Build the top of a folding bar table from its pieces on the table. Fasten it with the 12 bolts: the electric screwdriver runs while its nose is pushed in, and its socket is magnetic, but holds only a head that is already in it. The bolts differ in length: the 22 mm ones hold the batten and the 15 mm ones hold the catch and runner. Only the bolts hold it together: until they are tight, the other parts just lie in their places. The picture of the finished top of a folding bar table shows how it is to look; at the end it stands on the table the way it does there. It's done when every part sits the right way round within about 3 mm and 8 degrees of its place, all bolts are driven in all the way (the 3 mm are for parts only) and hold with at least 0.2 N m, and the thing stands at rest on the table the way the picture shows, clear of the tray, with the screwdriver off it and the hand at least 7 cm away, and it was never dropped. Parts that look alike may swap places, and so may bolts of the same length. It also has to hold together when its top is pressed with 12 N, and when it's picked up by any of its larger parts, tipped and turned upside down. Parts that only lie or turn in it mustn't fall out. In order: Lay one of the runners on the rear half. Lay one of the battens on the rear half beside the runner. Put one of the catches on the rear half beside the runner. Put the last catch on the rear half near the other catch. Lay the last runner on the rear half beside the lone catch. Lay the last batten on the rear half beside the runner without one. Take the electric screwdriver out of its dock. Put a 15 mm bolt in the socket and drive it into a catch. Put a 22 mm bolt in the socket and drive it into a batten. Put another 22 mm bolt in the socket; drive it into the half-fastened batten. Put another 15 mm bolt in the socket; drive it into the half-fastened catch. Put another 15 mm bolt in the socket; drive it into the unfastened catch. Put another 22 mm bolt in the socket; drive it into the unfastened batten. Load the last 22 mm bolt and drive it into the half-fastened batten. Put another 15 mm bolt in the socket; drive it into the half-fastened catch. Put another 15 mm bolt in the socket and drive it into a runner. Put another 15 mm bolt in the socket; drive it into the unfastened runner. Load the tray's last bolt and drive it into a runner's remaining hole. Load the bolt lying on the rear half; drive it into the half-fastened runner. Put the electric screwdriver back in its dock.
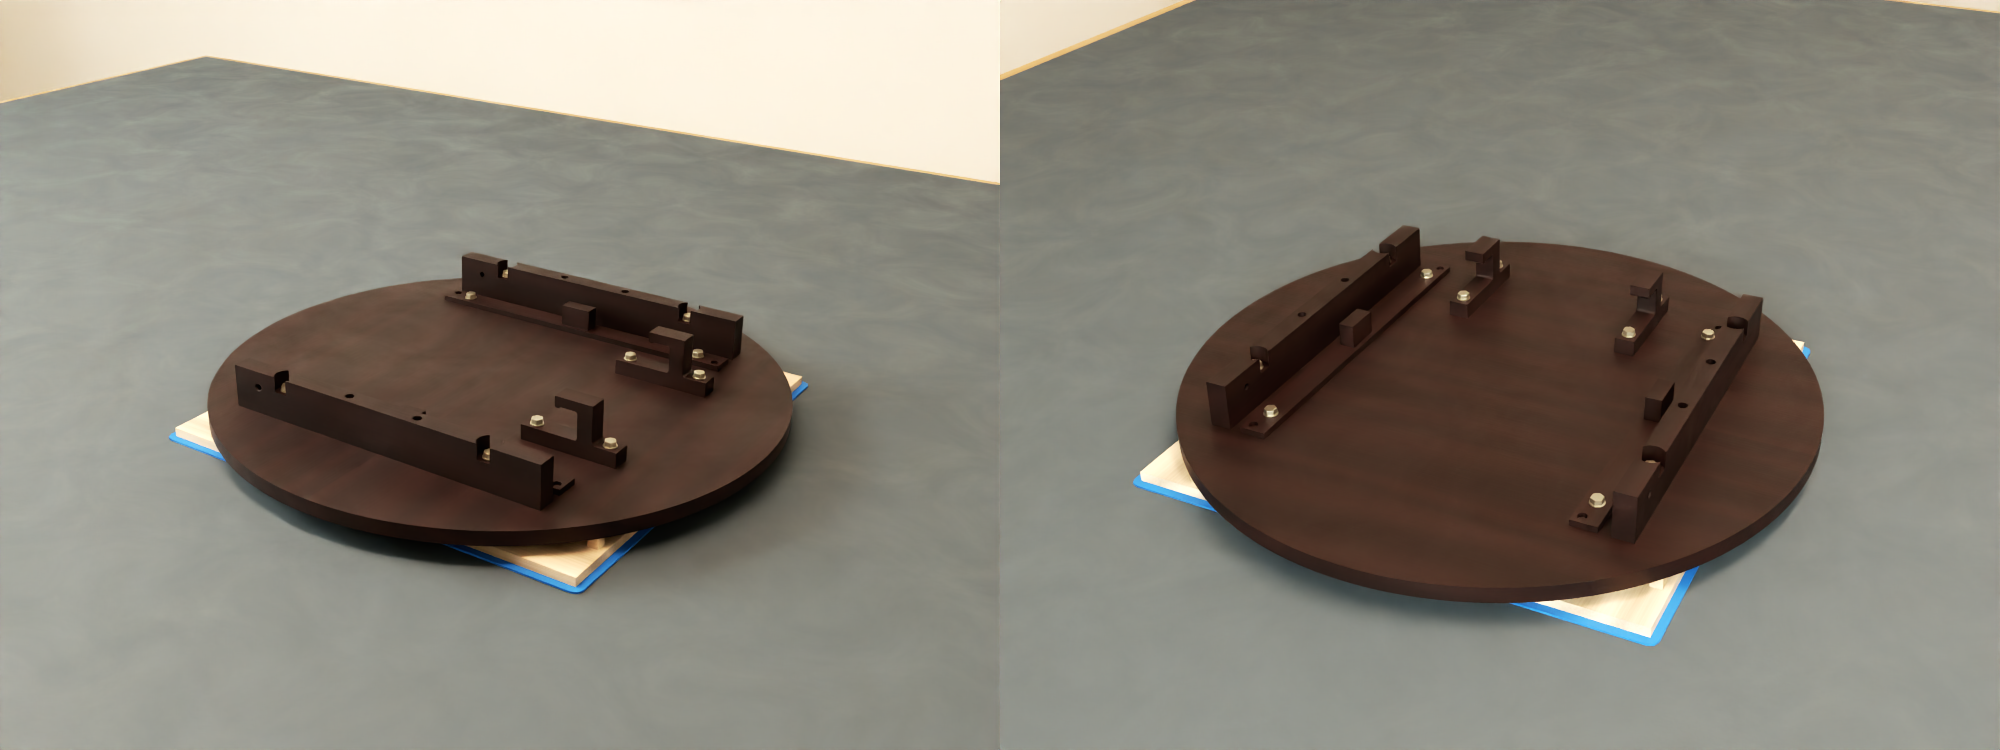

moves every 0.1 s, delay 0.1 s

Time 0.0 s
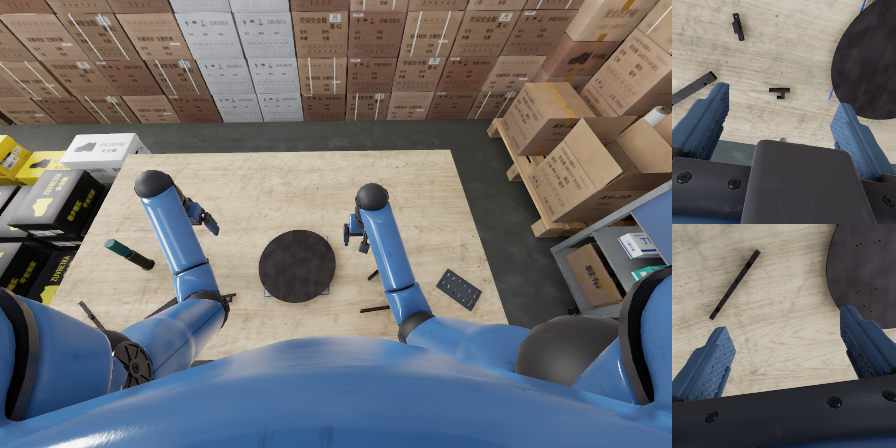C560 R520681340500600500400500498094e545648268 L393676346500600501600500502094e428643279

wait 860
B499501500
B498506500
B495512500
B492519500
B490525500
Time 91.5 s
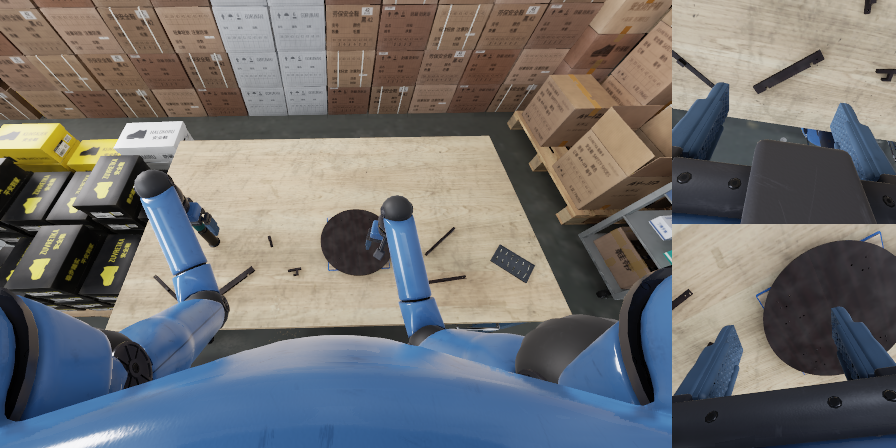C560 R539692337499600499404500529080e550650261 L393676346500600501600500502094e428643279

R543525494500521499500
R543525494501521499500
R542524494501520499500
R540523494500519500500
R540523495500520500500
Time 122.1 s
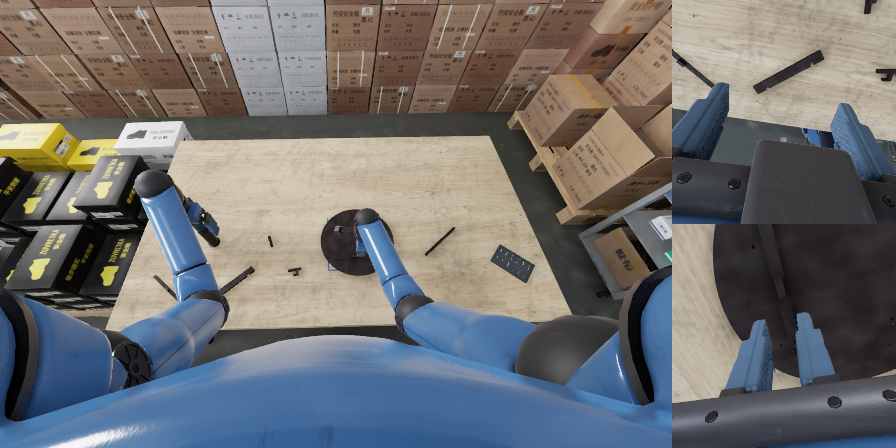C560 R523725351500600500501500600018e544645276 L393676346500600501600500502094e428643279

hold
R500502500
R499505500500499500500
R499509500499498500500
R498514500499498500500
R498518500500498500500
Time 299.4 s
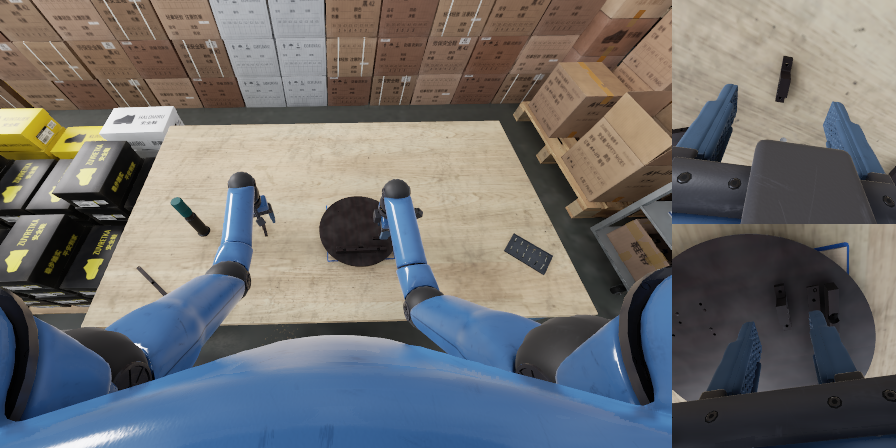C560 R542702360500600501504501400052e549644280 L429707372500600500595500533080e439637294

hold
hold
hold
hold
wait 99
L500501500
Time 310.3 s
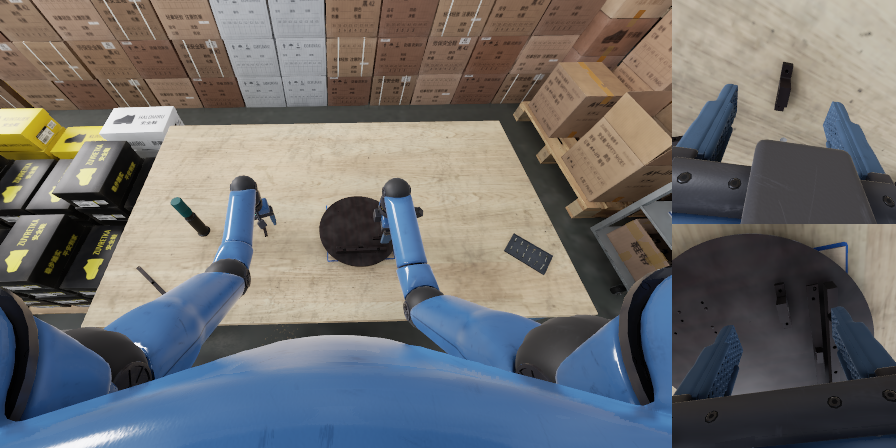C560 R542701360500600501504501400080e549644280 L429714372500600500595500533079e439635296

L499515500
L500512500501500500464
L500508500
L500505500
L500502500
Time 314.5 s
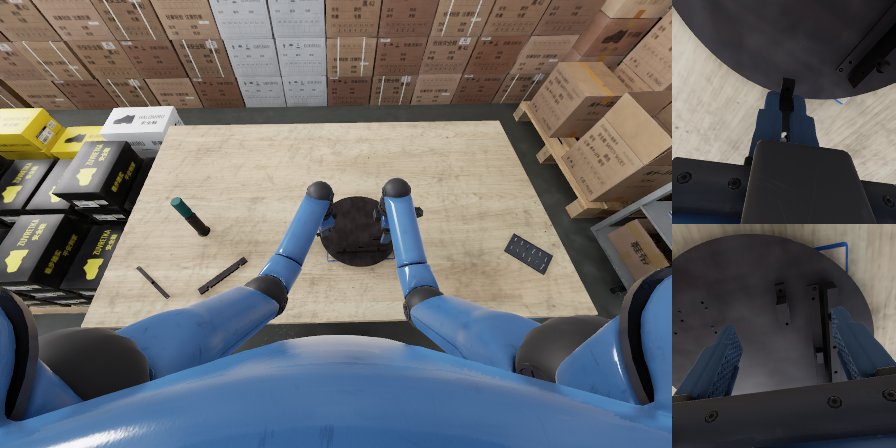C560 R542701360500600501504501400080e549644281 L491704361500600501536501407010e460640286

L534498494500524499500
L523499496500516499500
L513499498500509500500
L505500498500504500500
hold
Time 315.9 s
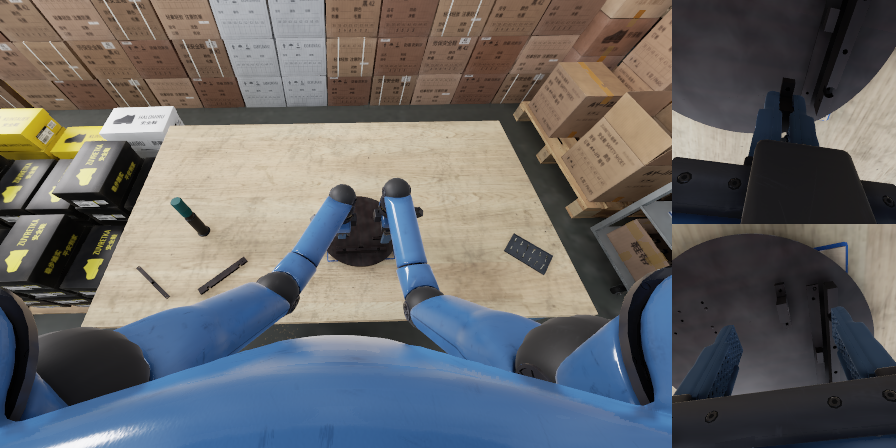C560 R542701360500600501504501400080e549644280 L505704358501600501503501400010e467637287

R501500500 B516477500
B522467500
B527459501
B530456501
B530455500
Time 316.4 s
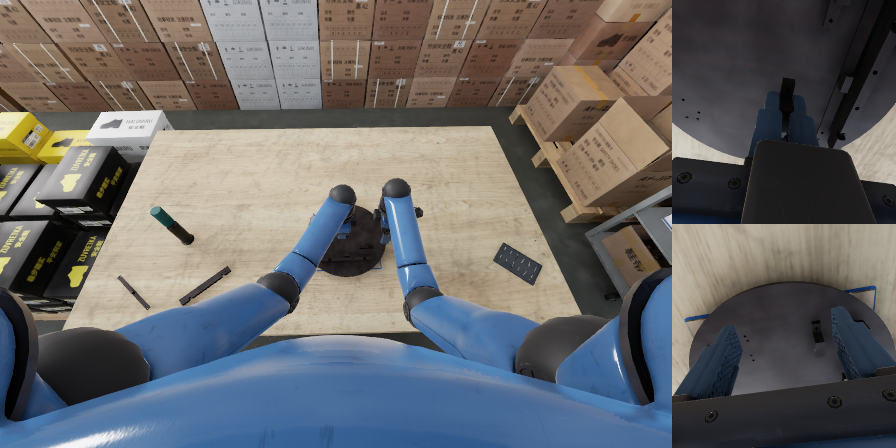C560 R541701360500600501504501400080e549644280 L504704358501600501503501400010e466637287

B528458500
B524463500
B519471500
B513481500
B506492500
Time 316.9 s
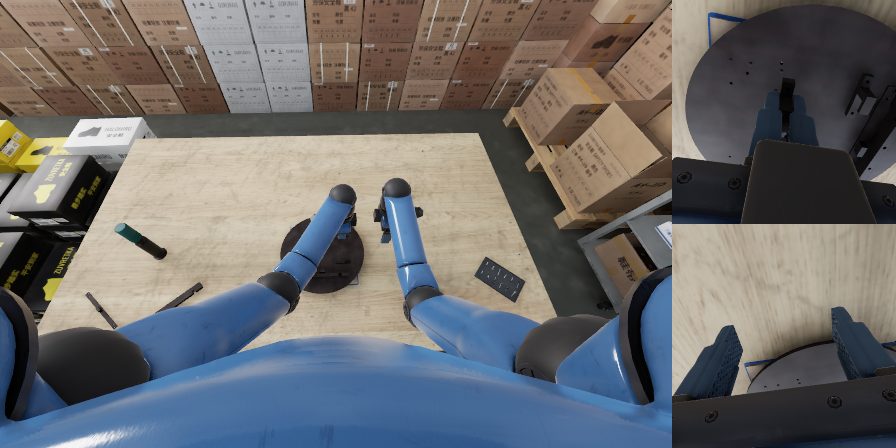C560 R541701360499600500504500400080e548644280 L504704358500600501503501400010e466637287

hold
hold
hold
hold
hold
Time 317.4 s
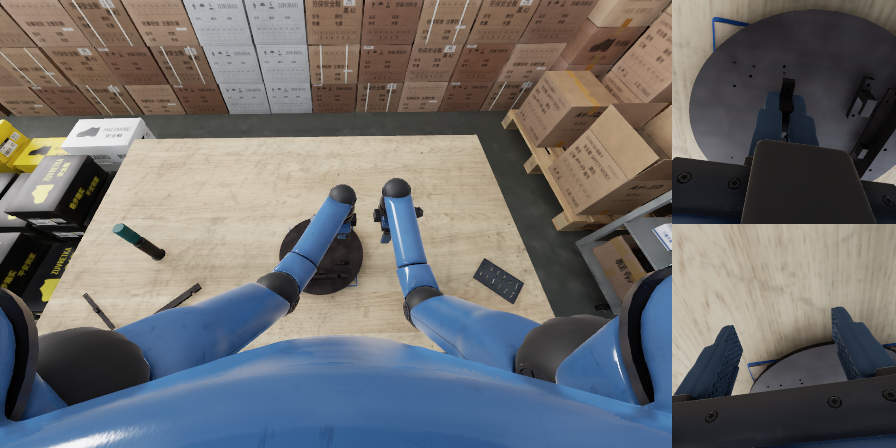C560 R542701361500600501504501400080e550644281 L505704358501600501503501400010e468637288

hold
hold
hold
hold
hold
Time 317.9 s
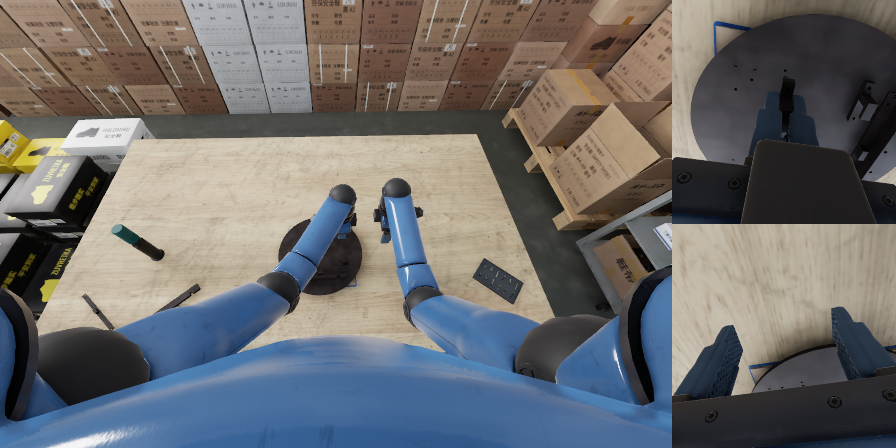C560 R542701360500600501504501400080e550644281 L505704358501600501503501400010e467637288

hold
hold
hold
hold
hold
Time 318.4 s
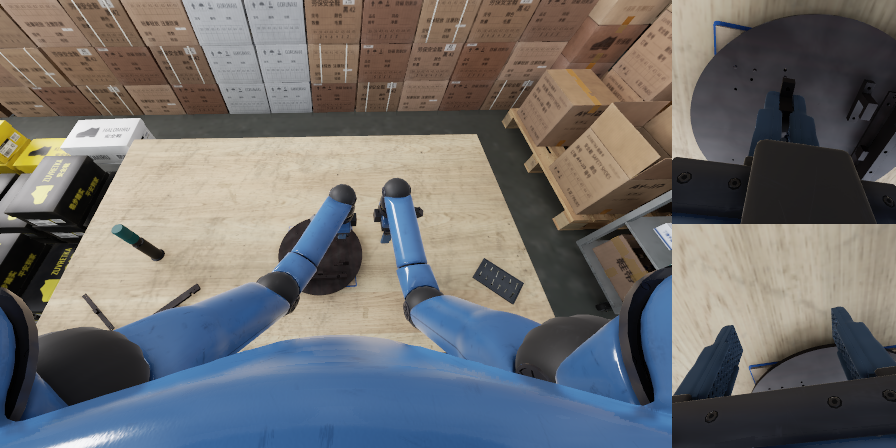C560 R542701360500600501504501400080e549644280 L505704358501600501503501400010e467637287

hold
hold
hold
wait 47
L500502500
L499505500
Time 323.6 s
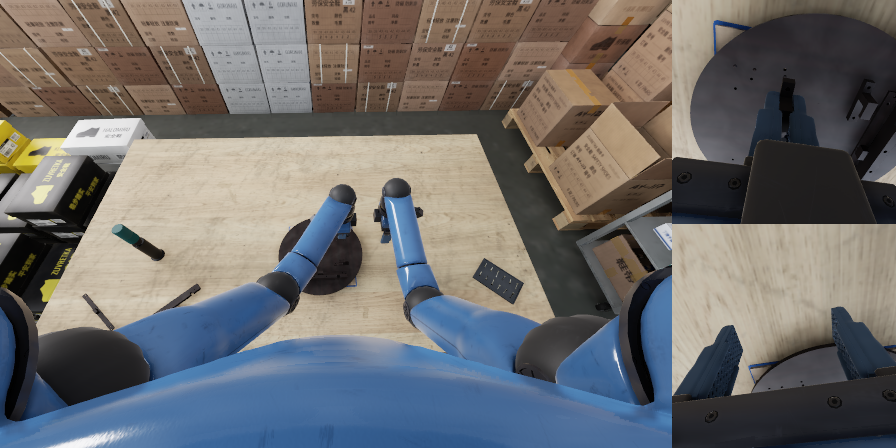C560 R542701360500600501504501400080e549644280 L505704358501600501503501400010e467637287

L498509501
L498513501
L498515501499500500500
L498514500
L499510500
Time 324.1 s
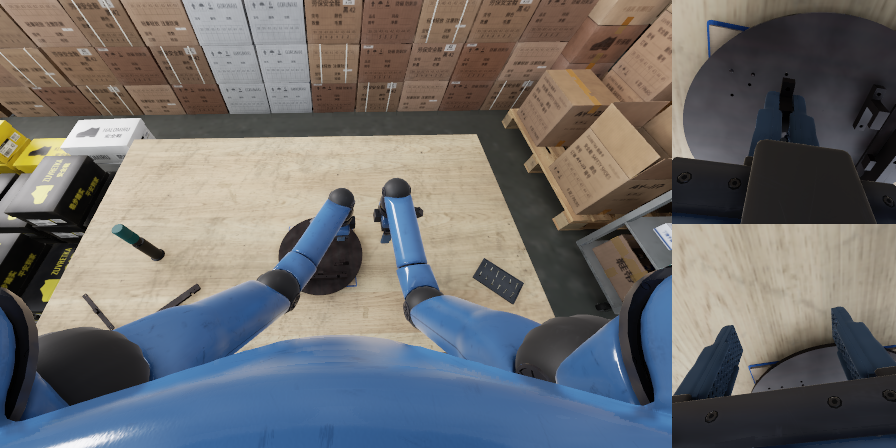C560 R542701360500600501504501400080e549644280 L504710358501600500503500400010e467636289

L500507500
hold
hold
hold
hold
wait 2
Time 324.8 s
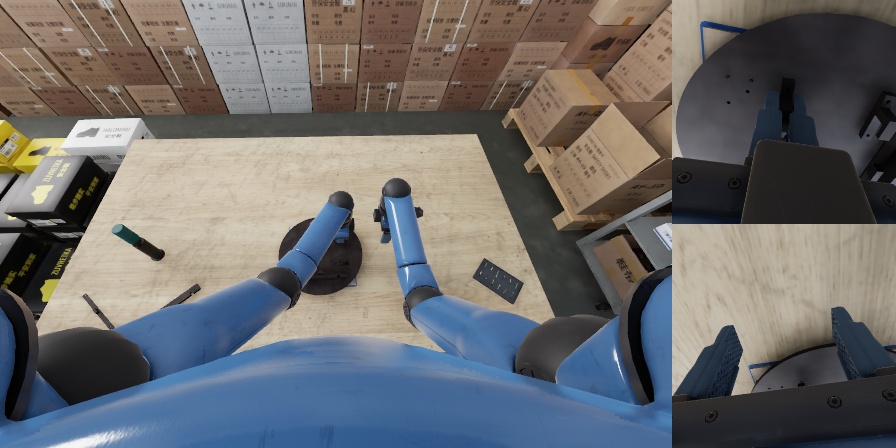C560 R542701360500600501504501400080e549644280 L504713358501600500503500400010e468636290

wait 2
L500500500
L500502499
L500503499
L500503499
L500503500
L500503500
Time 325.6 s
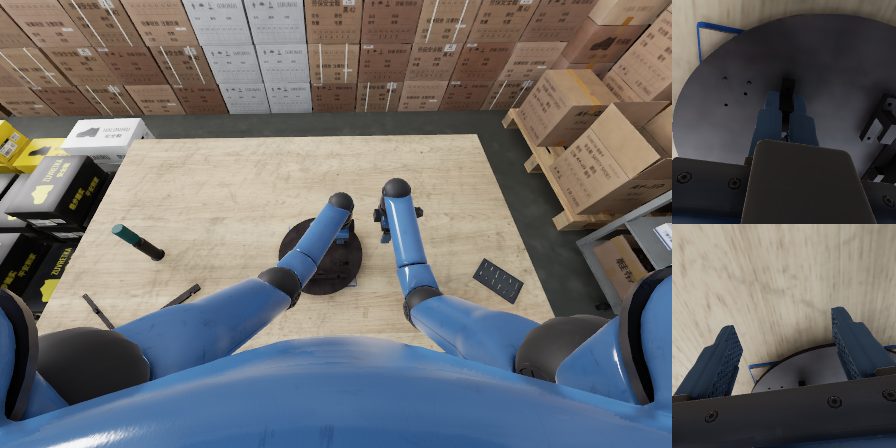C560 R542701360500600501504501400080e549644280 L504715358501600500503500400010e468636290

L500503500
L499504499
L499504499
L499505499
hold
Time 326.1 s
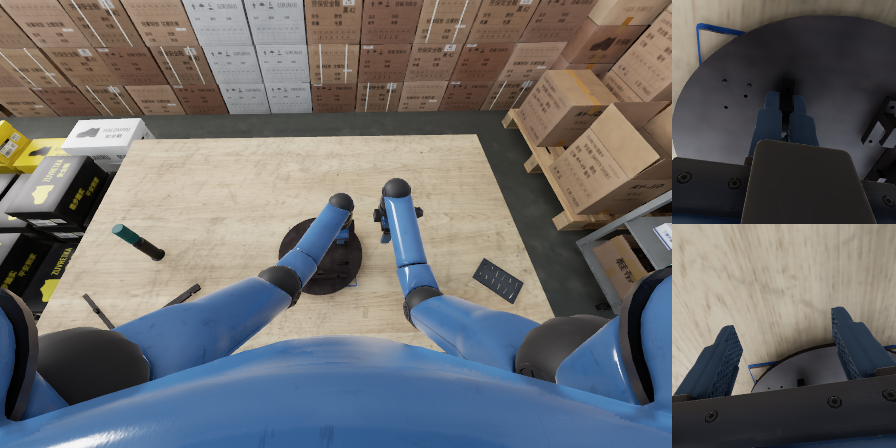C560 R542701361500600501504501400080e549644281 L504715359501600500503500400010e468635291

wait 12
L499504499
hold
L499503499
L500502499
L500501499500500500500
L500500500500500500514
L500500500500500500509
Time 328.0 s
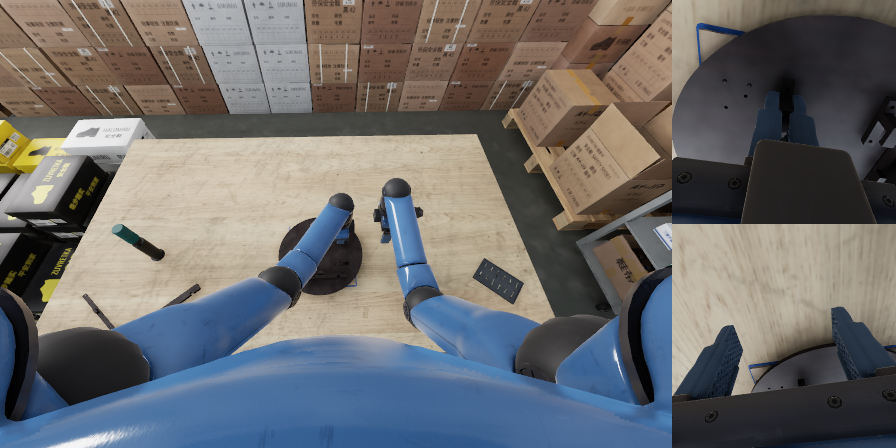C560 R542701360500600501504501400080e549644280 L504715358501600500503500400010e468636290

hold
hold
hold
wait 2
L500497500
L500494499
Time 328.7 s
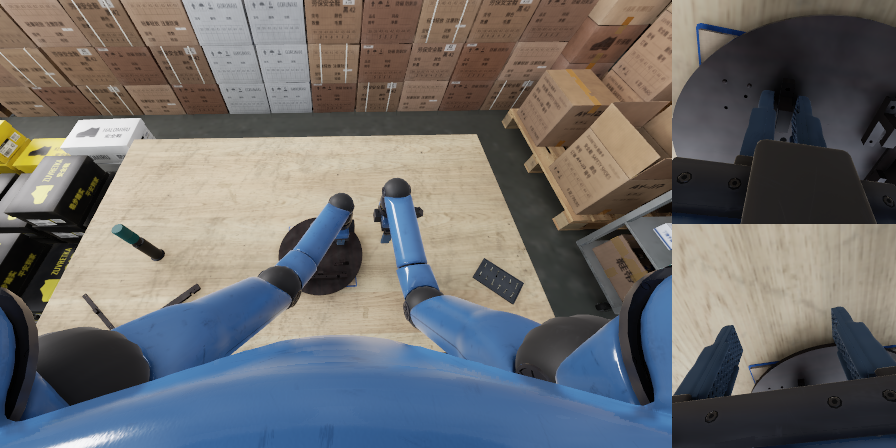C560 R542701360500600501504501400080e549644280 L504715358501600500503500400019e468636290

L500488499
L500481499500500500540
L499477500500500500540
L499477500500500500540
L500481500500500500540
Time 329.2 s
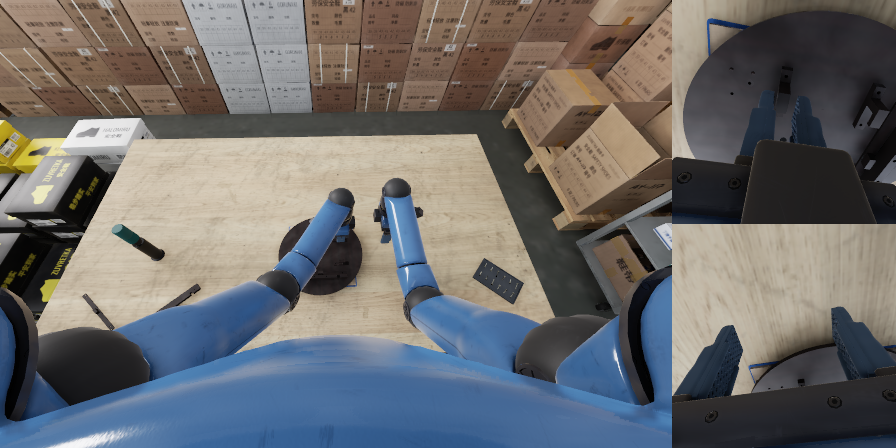C560 R542701360500600501504501400080e549644280 L503706358501600501503500400020e467637288

L500486499500500500540
L500492499499500500538
L500497500
hold
L500500500
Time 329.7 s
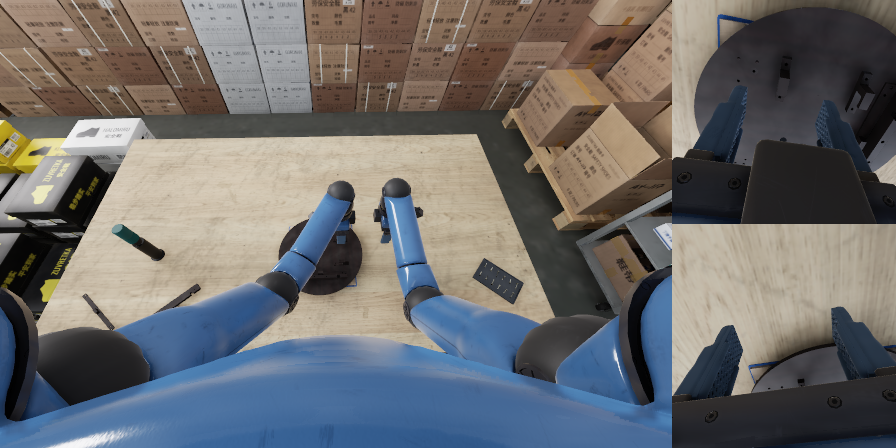C560 R542701360500600501504501400080e549644280 L503701358501600500503500400071e466637288

hold
hold
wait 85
R502497501 L500497500
R504493502 L500493500
R508487504 L500490500
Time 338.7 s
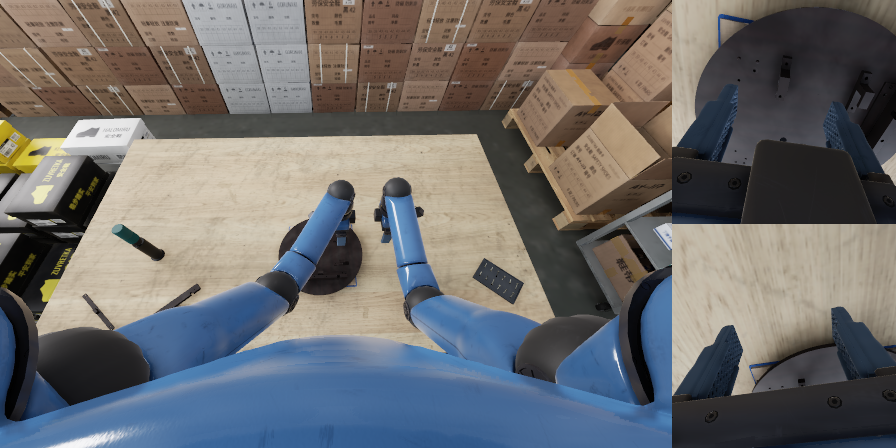C560 R542700361500600501504501400080e549644281 L504700358501600500503500400079e466637288

R512481505500501500500 L500489499
R515477507 L500489500
R516475508500501500500 L501491500
R513481507 L500495500
R508488504499501500500 L500498500
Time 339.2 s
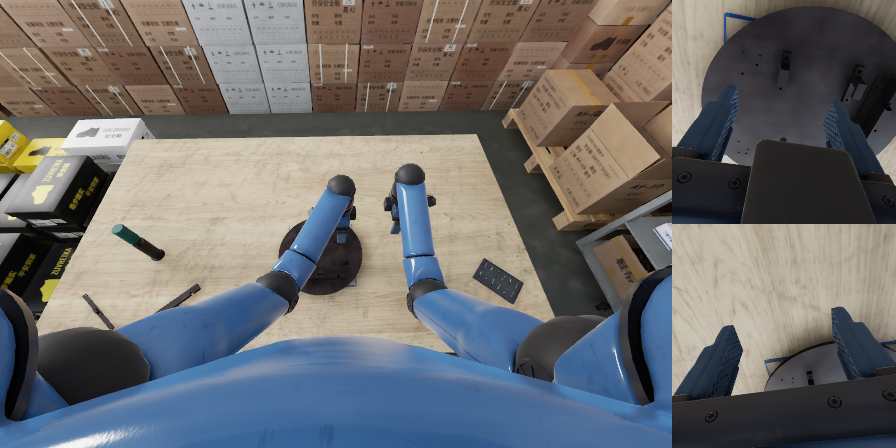C560 R550688364500600501502501400080e552642285 L504695358501600500503500400079e466637288

R503494501
hold
R500500500
hold
hold
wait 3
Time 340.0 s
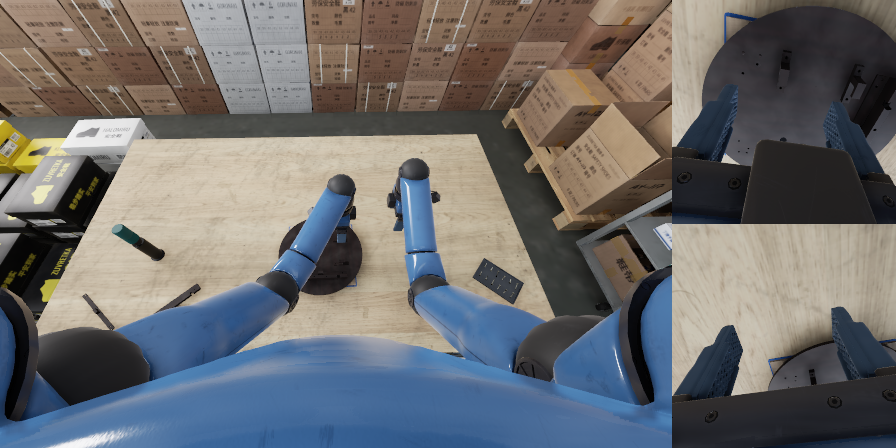C560 R551687365500600500501500400080e552642286 L504695358501600500503500400079e466637288

hold
B500506500
B500520500
B500535500
B500543500
B500545500
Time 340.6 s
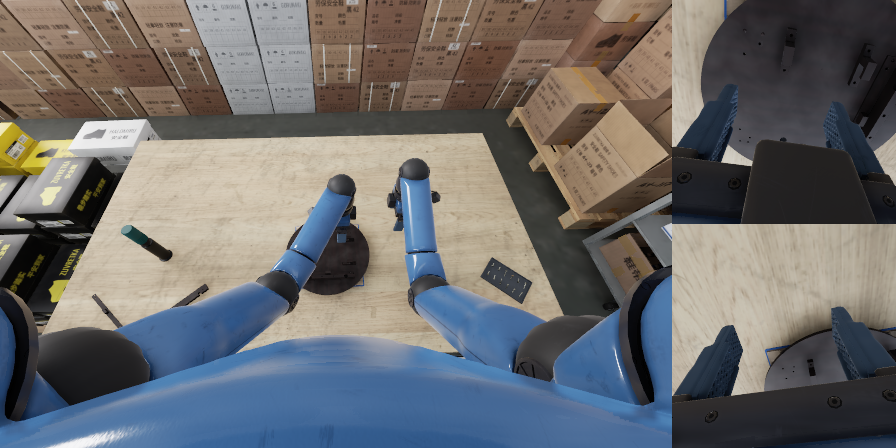C560 R550687365499600500501500400080e551642286 L503695358500600500503500400079e465637288

B500539500
B500526500
hold
hold
hold
